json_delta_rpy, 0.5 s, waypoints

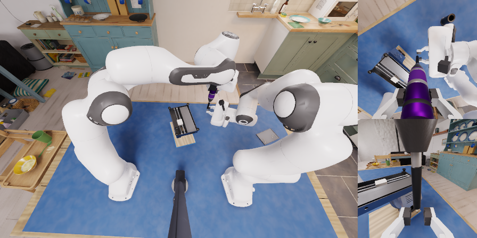R 444 -179 224, 34 94 -8, 94 -34 0, 20. L 447 -170 399, 1 0 -100, -42 -91 -1, 37. Camera -89 3 901, 55 2 -83, 4 -100 0

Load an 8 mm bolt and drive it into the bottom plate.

{"right": {"position": {"x": -2.8, "y": -7.8, "z": 0.0}, "grip": 0.27}, "left": {"position": {"x": 0.3, "y": 2.3, "z": 10.5}, "rotation": {"roll": -0.1, "pitch": -0.1, "yaw": 0.0}, "grip": 0.00}}
